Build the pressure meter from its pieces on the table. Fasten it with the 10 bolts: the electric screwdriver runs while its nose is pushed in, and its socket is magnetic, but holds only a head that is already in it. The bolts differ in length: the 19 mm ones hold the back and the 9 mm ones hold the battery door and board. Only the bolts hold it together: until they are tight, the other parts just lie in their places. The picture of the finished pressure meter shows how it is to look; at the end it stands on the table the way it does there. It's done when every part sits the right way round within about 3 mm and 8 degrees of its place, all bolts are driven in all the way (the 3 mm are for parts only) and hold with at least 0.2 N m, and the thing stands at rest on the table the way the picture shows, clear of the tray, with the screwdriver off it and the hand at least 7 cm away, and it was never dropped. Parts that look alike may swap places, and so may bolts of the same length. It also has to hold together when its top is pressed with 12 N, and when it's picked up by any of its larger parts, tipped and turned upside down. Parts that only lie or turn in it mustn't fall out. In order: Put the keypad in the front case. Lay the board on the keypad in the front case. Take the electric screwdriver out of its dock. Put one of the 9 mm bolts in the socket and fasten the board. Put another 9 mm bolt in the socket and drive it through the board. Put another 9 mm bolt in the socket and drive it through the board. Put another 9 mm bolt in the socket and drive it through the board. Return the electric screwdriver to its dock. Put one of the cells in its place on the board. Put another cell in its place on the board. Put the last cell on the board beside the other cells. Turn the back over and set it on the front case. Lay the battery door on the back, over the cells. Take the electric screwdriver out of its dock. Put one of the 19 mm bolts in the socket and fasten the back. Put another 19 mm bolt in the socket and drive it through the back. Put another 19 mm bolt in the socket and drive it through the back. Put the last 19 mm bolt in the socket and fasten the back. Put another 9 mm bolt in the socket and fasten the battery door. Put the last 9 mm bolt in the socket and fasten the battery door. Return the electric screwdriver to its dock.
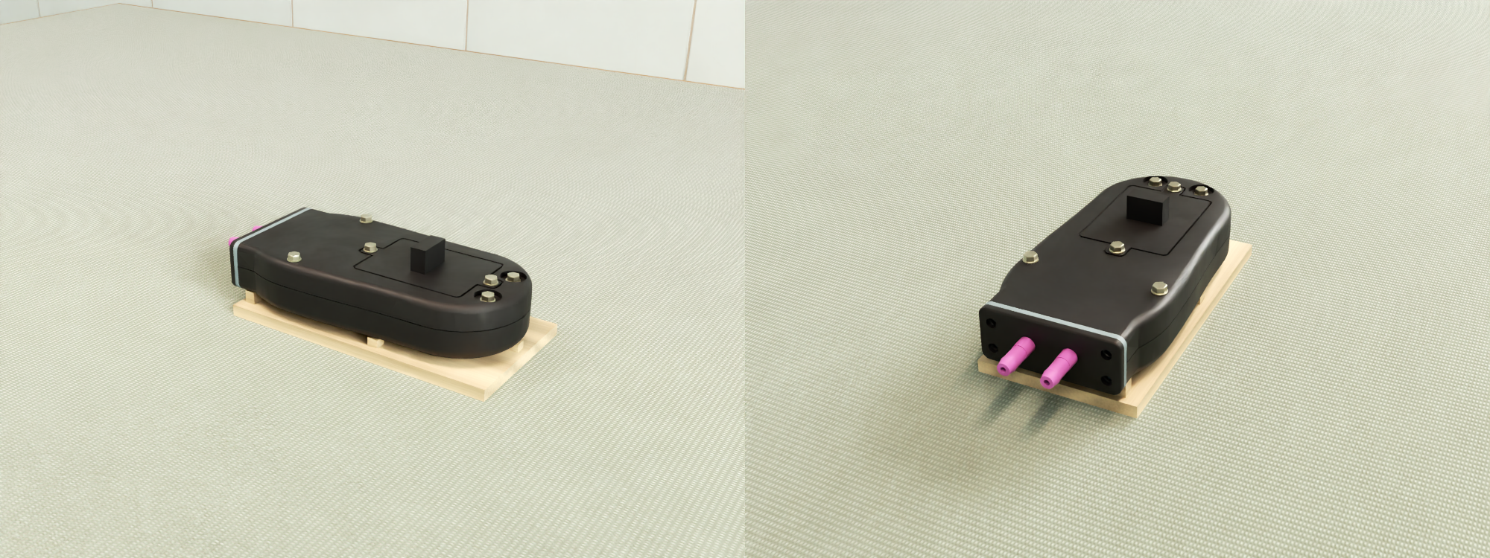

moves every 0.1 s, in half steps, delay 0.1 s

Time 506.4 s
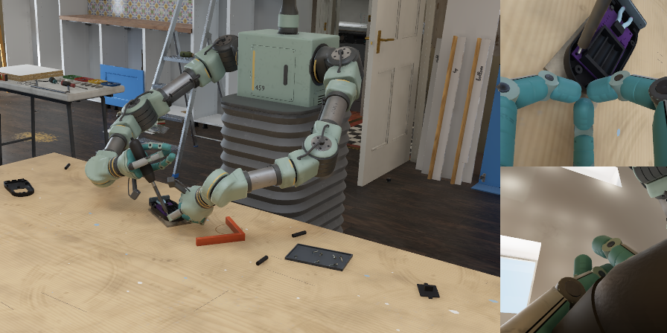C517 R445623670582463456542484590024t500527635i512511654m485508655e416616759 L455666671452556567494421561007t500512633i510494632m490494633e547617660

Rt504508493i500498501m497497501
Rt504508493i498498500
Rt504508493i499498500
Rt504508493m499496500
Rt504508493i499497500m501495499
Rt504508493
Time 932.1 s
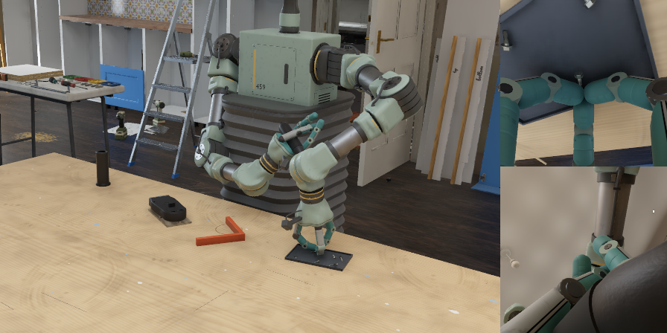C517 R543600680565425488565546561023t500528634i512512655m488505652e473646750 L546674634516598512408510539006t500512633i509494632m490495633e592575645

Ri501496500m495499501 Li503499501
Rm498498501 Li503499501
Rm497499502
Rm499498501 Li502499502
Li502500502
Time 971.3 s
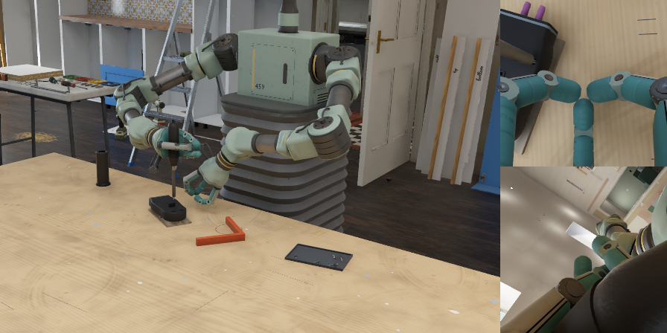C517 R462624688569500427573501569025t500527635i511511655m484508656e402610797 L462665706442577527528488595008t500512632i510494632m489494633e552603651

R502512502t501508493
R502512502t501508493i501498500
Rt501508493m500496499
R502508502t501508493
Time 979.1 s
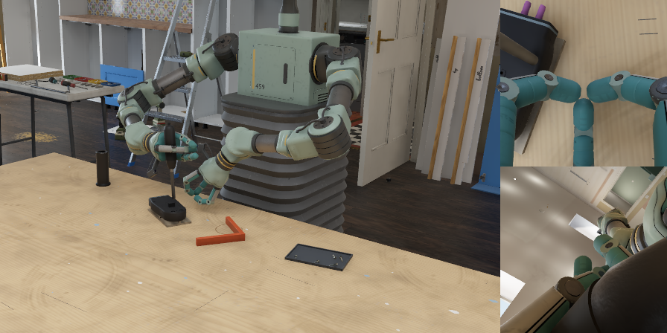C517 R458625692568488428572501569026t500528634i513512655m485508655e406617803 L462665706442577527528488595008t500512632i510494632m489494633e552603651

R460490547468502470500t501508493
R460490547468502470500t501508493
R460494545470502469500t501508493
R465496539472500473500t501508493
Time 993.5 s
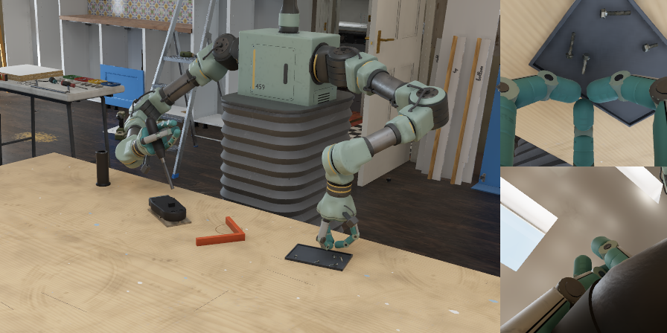C517 R445615705560451436573500568024t500527635i511511654m485508656e412625811 L555668628498599510432506427008t500512632i510494632m489494633e613583654

Rt501508493i502498501
Rt501508493i503499501 L502502502
Rt501508493i504499501m499497499 L504514501
Rt501508493 L506526499500502500500
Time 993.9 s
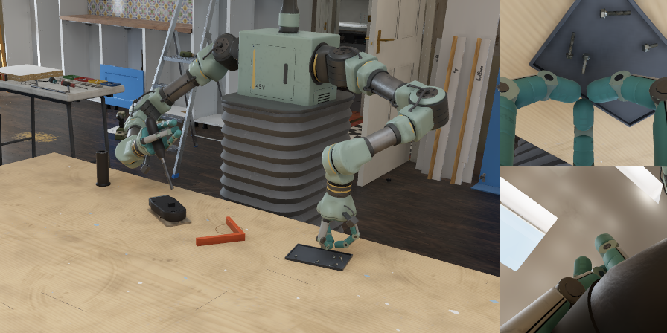C517 R445615705560451436573500568029t500527635i516514657m484508656e412625811 L555669628498599510432506427008t500512632i510494632m489494633e613584654

Rt501508493i500497500m500497499 L504532499
Rt501508493m501497499 L504530499
Rt501508493m500497500 L502524502
Rt501508493 L502514502
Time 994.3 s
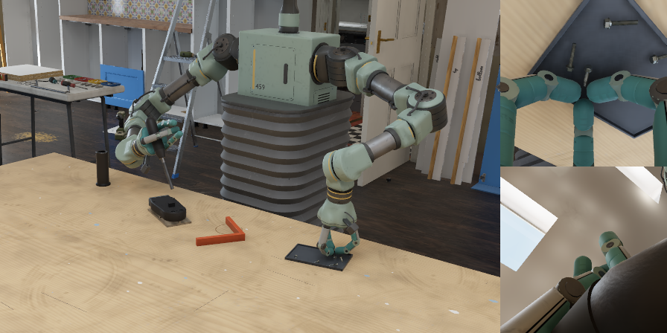C517 R445615705560451436573500568029t500527635i518515657m486508655e412625811 L556674628499599510431506428008t500512632i510494632m489494633e612586654

Rt501508493i498496499 L502508502
Rt501508493 Lt500500501
Rt501508493i497495499 L502502502500502500500i501500501
Rt501508493i497495498 Lt500501502
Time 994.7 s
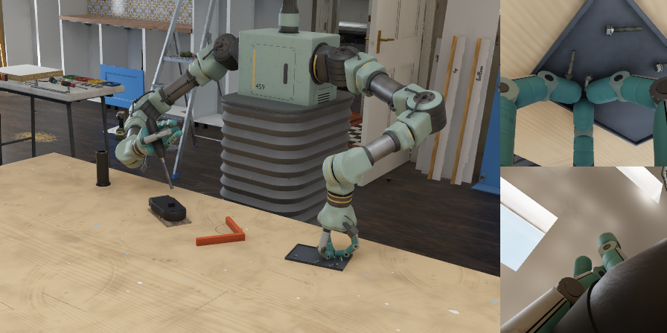C517 R445615706560451436573500568027t500527635i515514656m485508655e412625811 L556675628498599510431506428007t500511631i510494632m489494633e612586654

Rt501508493i499496499 Lt500500501i500501500m502501499
Rt501508493i498495498 L503502504500500500500t500498499i497502498m505503497
Rt501508493i499495498 Lt500496498i494504496m507504495
Rt501508493i501496498 Lt500495498i493504496m507504495
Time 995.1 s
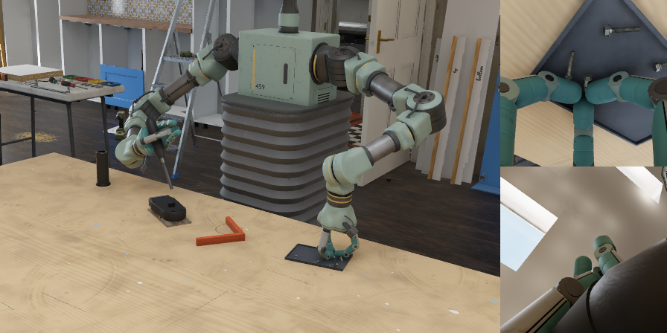C517 R445615705560451436573500568025t500527635i512512656m485508655e412625811 L556675628498599510431506428002t500510631i508495631m492496631e612586654

Rt501508493 Lt500497499i495503497m504502497
Rt501508493i502497498 Lt500499500i498501499m502501499
Rt501508493i502497498
Rt501508493i503498499
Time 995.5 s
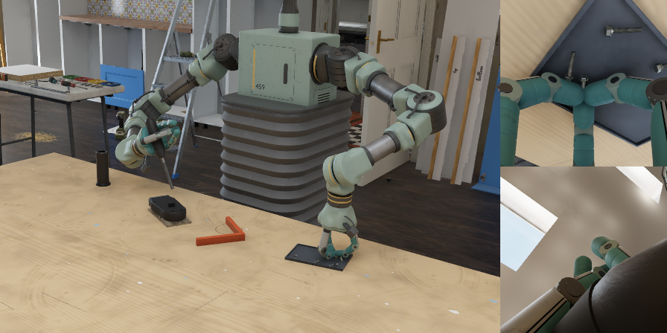C517 R445615705560451436573500568024t500527635i511511653m485508655e412625811 L556675628498600510431506428001t500509630i507496631m493496631e612586654

Rt501508493
Rt501508493i504500501
Rt501508493i502499501
Rt501508493
Rt501508493
Rt501508493
Rt501508493i500499501
Rt501508493
Rt501508493
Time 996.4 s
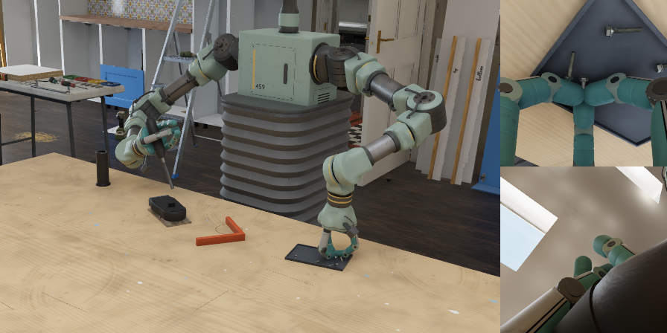C517 R445615705560451436573500568025t500527635i513512654m485508655e412625811 L556675628498600510431506428001t500509630i507496631m493496631e612586654

Rt501508493i499498500
Rt501508493i497496500
Rt501508493i499497500
Rt501508493i499497500
Rt501508493i501498501
Rt501508493
Rt501508493
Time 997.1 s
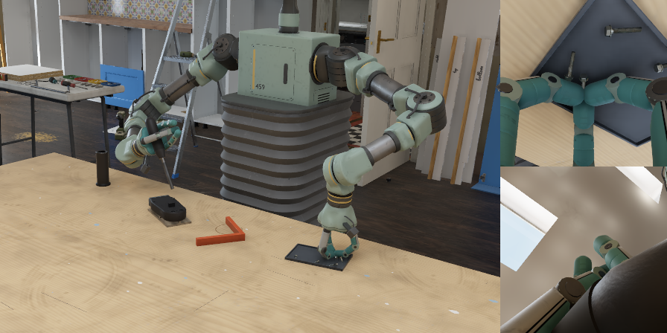C517 R445615705560451436573500568027t500527635i515514656m485508655e412625811 L556675628498600510431506428001t500509630i507496631m493496631e612586654

Rt501508493 L501494504
Rt501508493 L503478504
Rt501508493i497495499 L499460504500502502500
Rt501508493m499497500 L493446505501510504500
Rt501508493 L482444510504522509500i497501499
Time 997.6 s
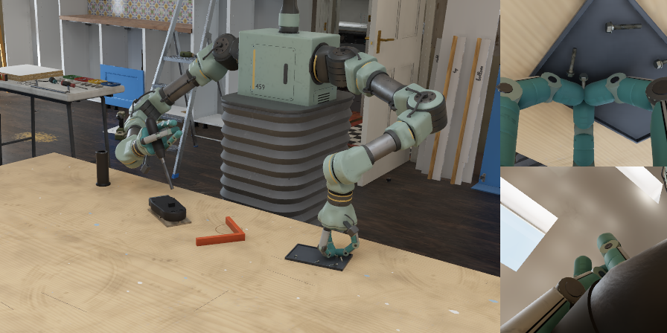C517 R445615705560451436573500568027t500527635i515514656m485508655e412625811 L556672628498599510430506428001t500509631i507496631m493496631e613584655

Rt501508493 L462454516505540515500e488482490
Rt501508493 L447466519508558521500
Rt501508493i499496499 L431476524510574529500m503501499
Rt501508493m501496500 L424478527509582533500t500498499
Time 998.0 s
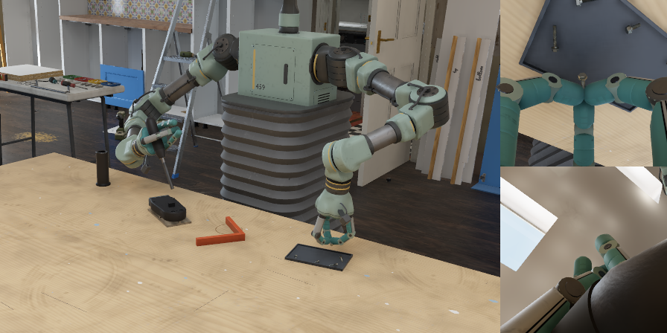C517 R445615705560451436573500568027t500527635i514513656m484508656e412625811 L549665630492599515414501449001t500509631i507496631m493496631e612582653

Rt501508493 L420480528507586537500i497502498
R506494499500498502500t501508493m501496500 L418480528506586540500
R517488491499490506500t501508493m499497500 L418482530502586542500m503502498
R531482480500482510500t501508493m502495499 L418484530501586545500
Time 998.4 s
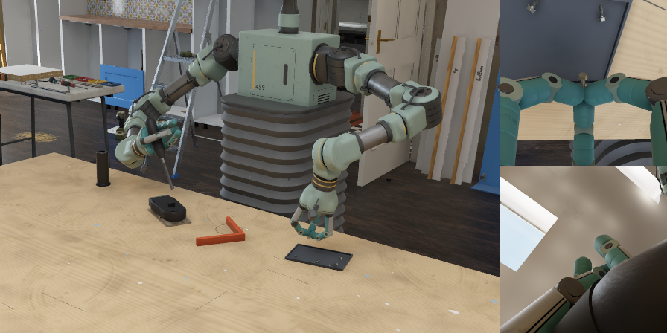C517 R445615705560451437573500569028t500527635i513513655m482509656e412625810 L538663634483596523402486486001t500509631i507496631m493496631e606583651

R542474467499474515500t501508493e482480430 L420484530497584547500
R553470459499468516500t501508493 L420482530495584548500t500498499
R558466454500464518500t501508493m500496499 L423482532494582550500
R564464453500462520500t501508493i499496499 L421482532492580553500
